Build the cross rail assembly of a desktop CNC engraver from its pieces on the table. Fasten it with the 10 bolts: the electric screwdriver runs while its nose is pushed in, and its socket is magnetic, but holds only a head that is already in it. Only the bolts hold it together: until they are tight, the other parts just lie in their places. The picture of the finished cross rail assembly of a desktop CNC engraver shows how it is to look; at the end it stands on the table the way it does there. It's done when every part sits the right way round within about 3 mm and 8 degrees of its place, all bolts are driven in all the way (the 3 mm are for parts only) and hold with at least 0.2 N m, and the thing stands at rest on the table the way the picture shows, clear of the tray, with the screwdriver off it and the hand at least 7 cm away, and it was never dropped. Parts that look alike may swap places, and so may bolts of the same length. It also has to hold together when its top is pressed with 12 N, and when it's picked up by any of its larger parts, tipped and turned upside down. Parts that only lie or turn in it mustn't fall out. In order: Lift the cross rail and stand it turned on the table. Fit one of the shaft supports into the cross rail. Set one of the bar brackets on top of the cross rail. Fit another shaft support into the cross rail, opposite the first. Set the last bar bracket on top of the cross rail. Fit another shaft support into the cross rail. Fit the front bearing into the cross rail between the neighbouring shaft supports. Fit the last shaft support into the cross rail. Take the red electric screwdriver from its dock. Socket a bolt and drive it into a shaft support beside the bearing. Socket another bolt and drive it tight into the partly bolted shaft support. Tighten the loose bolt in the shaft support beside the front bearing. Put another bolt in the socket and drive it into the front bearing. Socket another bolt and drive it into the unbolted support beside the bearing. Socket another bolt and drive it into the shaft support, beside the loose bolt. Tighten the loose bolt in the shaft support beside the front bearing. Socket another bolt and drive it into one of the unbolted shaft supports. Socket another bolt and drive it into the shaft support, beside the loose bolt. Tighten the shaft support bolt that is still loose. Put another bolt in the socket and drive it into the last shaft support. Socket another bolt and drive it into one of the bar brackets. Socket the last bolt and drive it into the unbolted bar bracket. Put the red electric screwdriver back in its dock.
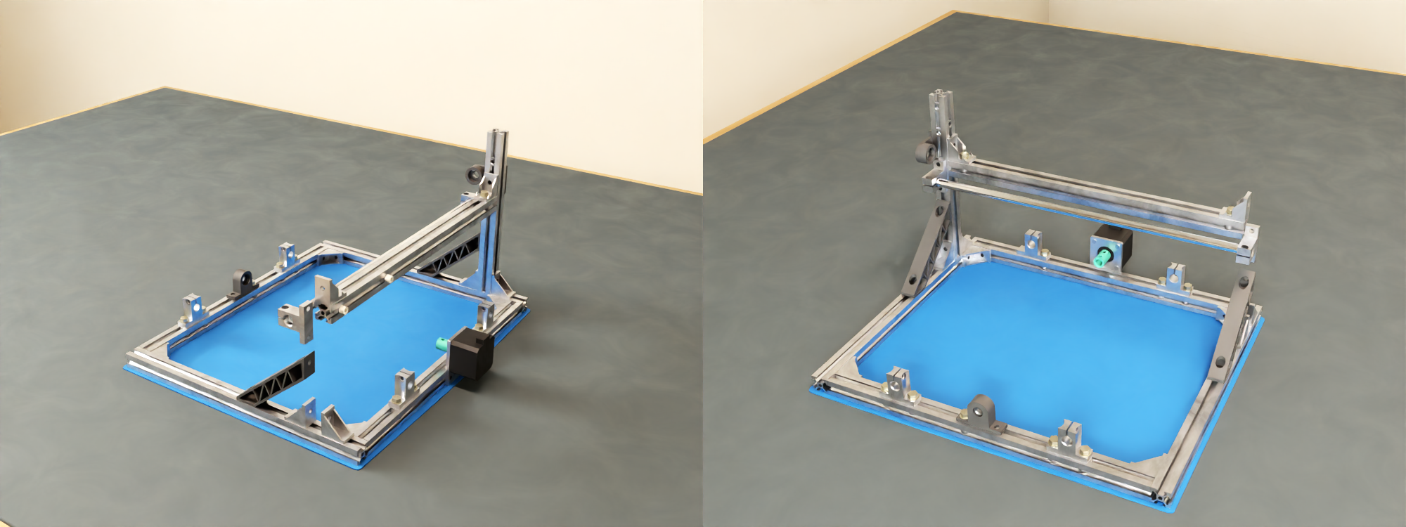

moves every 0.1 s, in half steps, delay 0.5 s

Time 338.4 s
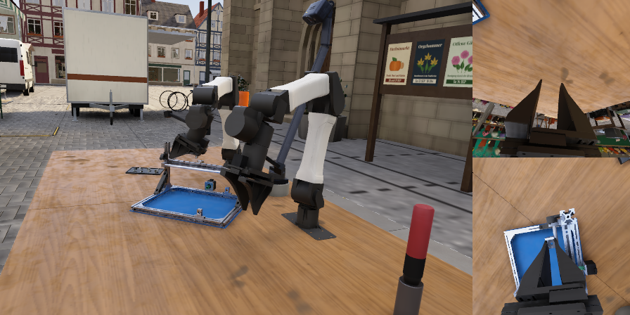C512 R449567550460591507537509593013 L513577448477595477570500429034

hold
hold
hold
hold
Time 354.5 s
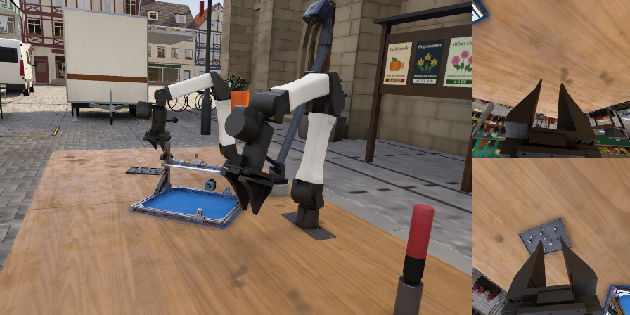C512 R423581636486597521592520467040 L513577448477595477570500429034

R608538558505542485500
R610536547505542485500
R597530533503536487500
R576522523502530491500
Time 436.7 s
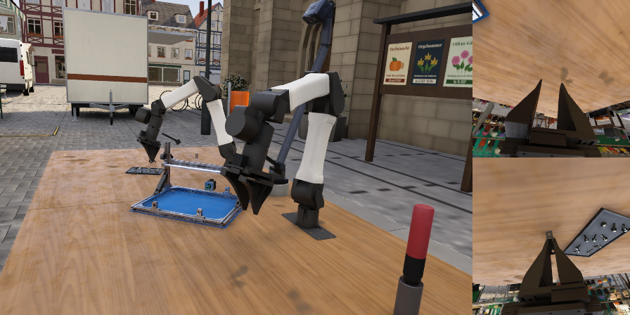C512 R406596647468593481550500414010 L513577447477595477570500429034

R535496413498454500500
R539496412498456500500
R544496414498456500500
R548496417500456500500
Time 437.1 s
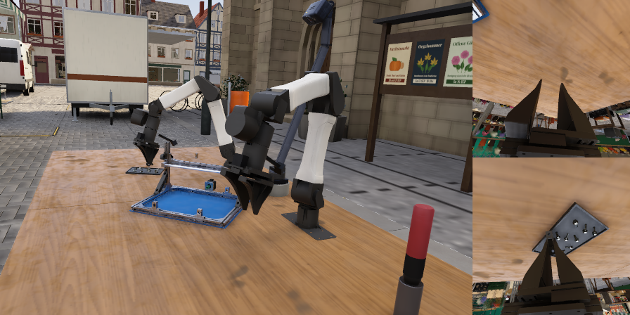C512 R408596632475593474571500429010 L513577447477595477570500429034

R550494423500456500500
R545496430498458500500
R535504442498464500500
R525512454498472500500
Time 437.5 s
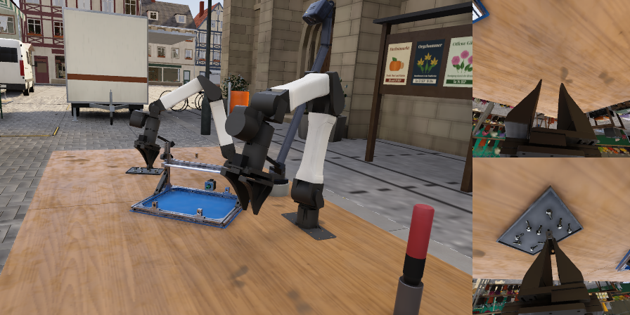C512 R413596617481593468587500450010 L513577447477595477570500429034

R518522470498482498500
R513526483500490498500
R511524492
R507520494
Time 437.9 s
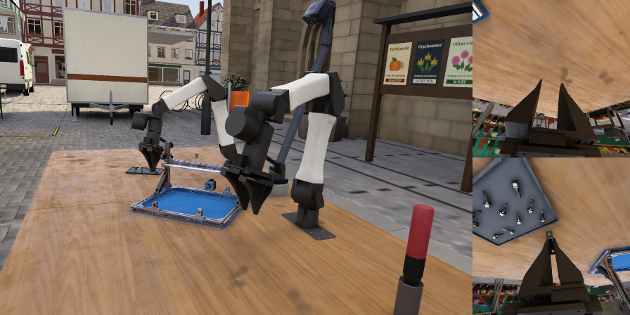C512 R419596604490593464596500472010 L513577447477595477570500429034

hold
hold
hold
hold
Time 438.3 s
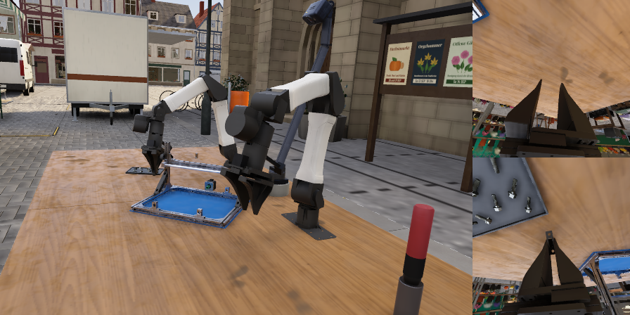C512 R422598600493593463598500481010 L513577447477595477570500429034

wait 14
R504512499
R502514502502500498500
R501516506
R502518508
R502516510502500498500
R500514510
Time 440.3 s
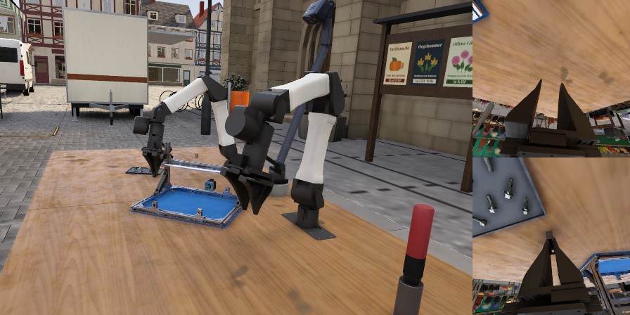C512 R422599599493593463598500482010 L513577447477595477570500429034

hold
hold
R501508504502500500500
R500504498502500500521
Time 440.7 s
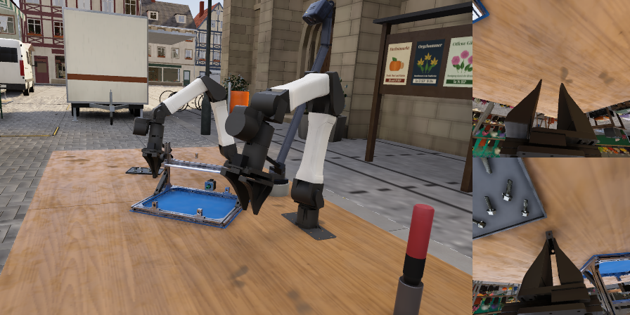C512 R422600600494593463598500482010 L513577447477595477570500429034

R502502498
R500502500500500500500
hold
hold
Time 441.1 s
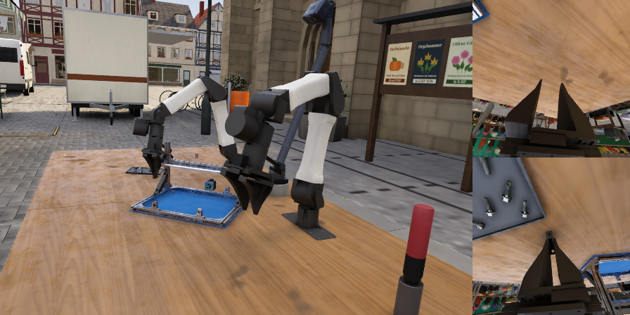C512 R422600600494593463598499482010 L513577447477595477570500429034

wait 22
R498500498
R496492499500500502500
R494482501498500502500
R493472507
R494462509499500504494
R492452512501504504500
R494450511504506501500
R497462507509506494500
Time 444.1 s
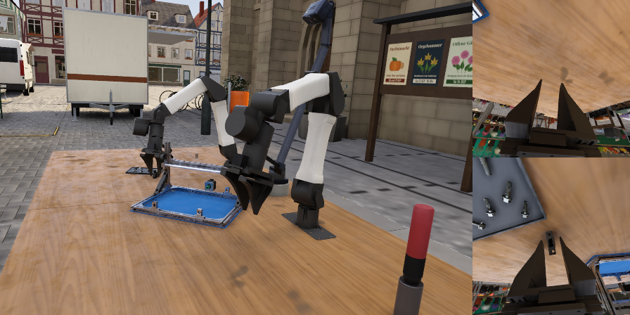C512 R422600600494593463598499481031 L513577447477595477570500429034

R503472504514506489500
R507480503522506485500
R510486498529504484500
R511494494536500485500
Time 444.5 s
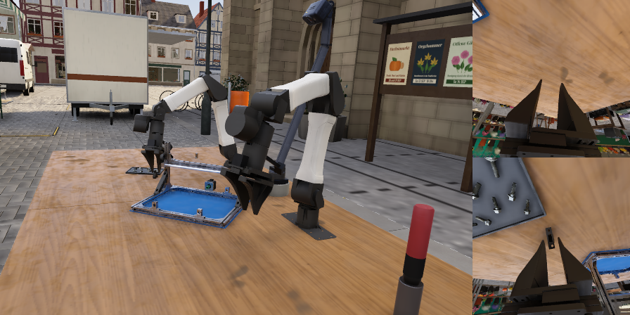C512 R422595602494593464598499480025 L513577447477595477570500429034

R508498490540496486500
R505498487545494489500
R503498485545492493500
R501500484546492495500
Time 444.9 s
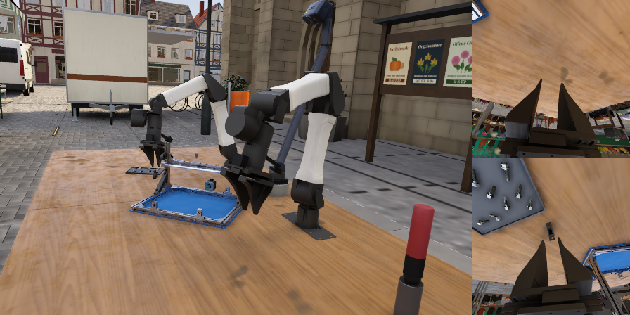C512 R423591602499597475597495477025 L513577447477595477570500429034

R498504482546492497500
R494512481547494501500
R494518481544494503500
R493522485538496505500
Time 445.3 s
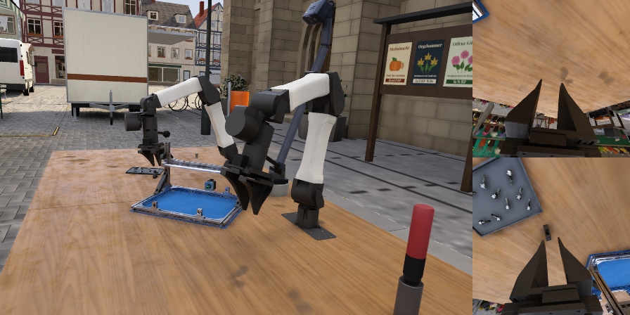C512 R424590601506600496597493478025 L513577447477595477570500429034

R494520489529498504500
R494516493519500504500
hold
hold
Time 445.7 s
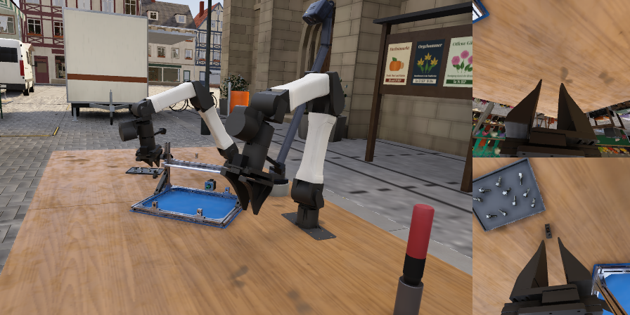C512 R424592597505597525598499481025 L513577447477595477570500429034

R500502498504500499500
hold
hold
R500502500
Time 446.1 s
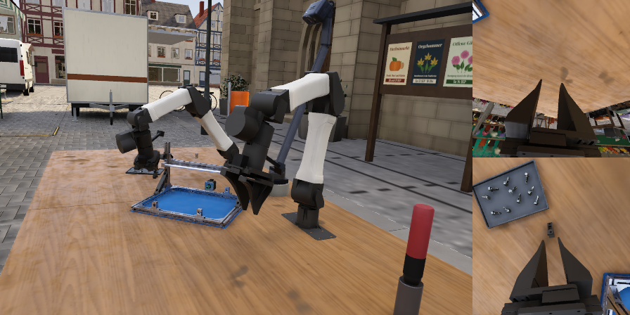C512 R423594596503593537598504482025 L513577447477595477570500429034

hold
hold
hold
hold
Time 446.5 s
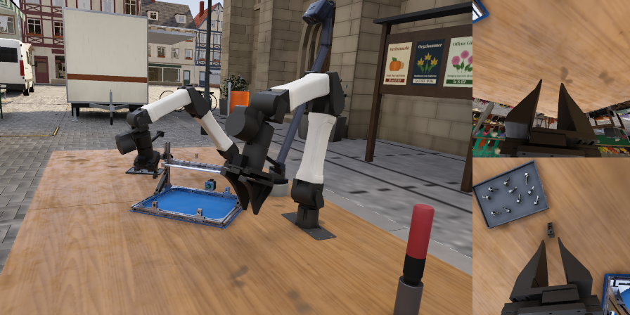C512 R423594596503593537598504482025 L513577447477595477570500429034

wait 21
R499502504500500500500
R498504509498500502500
R498512513
R499520516500498502500
R497520517
R495516515
R494510511
R496504509
R495498505
R495496503499500504475
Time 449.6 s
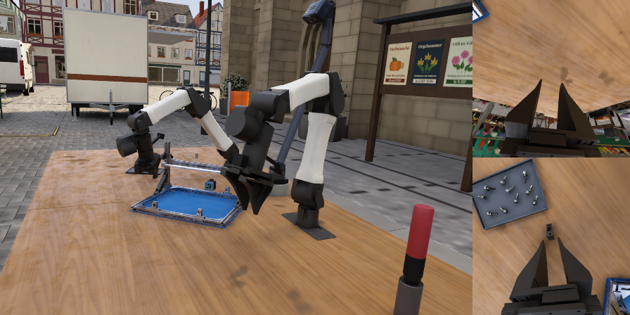C512 R423597598503593537598504482025 L513577447477595477570500429034

hold
hold
hold
hold
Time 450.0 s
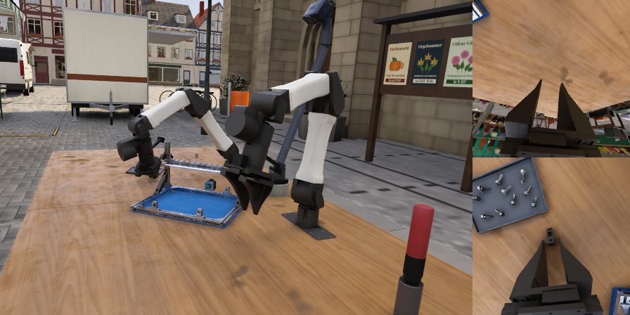C512 R423601599503593538598504482025 L513577447477595477570500429034

hold
hold
hold
hold
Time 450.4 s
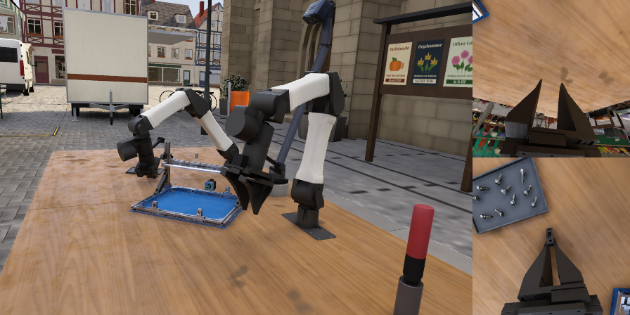C512 R423601599503593537598504482009 L513577447477595477570500429034

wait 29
R494490499
R493484495498500502500
R491478496497502505500
R491472496
R493470497497504507500
R494466499498506511500
R493472497495510515500
R493480497494514520500
R492488491491518524500
R494492491489520529500
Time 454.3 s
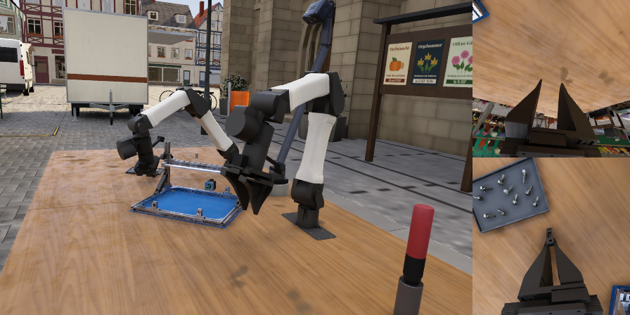C512 R422599599503593537598505482009 L513577447477595477570500429034

R494492489488524531500
R491492487486526533500
R491490486486526533500
R491488486484526532500
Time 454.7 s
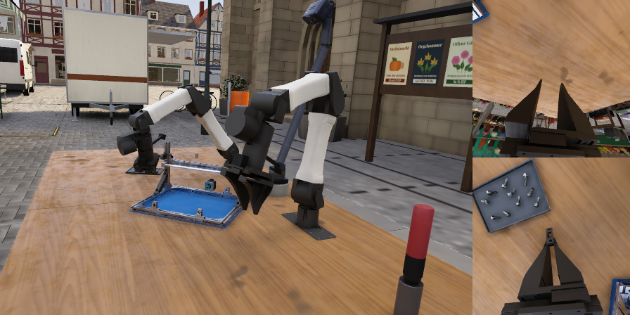C512 R422596598498594535596511476009 L513577447477595477570500429034

R489488484482528532500
R487488484482528532500
R487486484482528532500
R487484484480528531500
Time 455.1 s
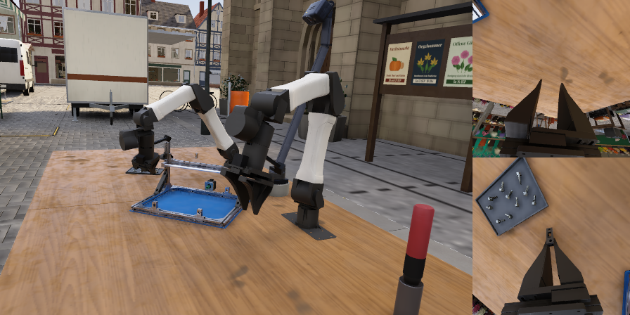C512 R420596596486595529589525461009 L513577447477595477570500429034

R487484484480528531500
R487486484478526531500
R487488484478526531500
R489490484478526531500
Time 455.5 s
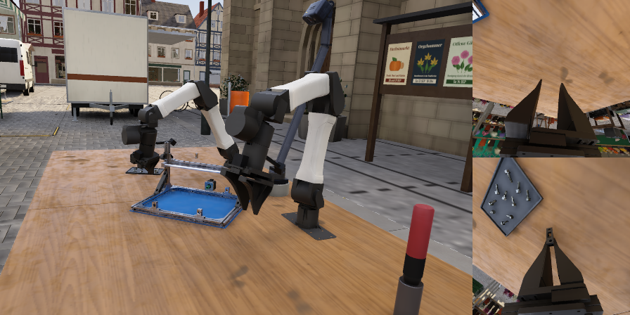C512 R418595593474594523576535445009 L513577447477595477570500429034

R491488484478528531500
R491486486478528531500
R491484486475526529500
R491484486475526529500
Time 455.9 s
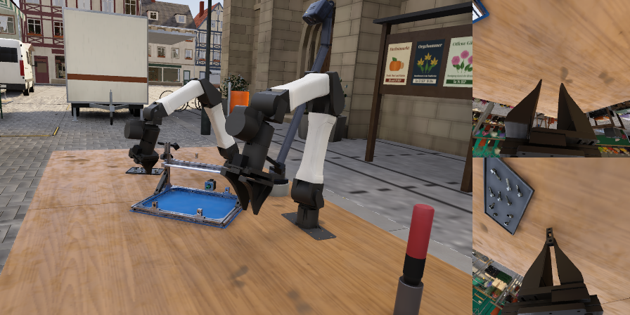C512 R416594591462591517560538430009 L513577447477595477570500429034

R493486485473526528500
R495486485473526528500
R498488488473526528500
R498488490473526528500
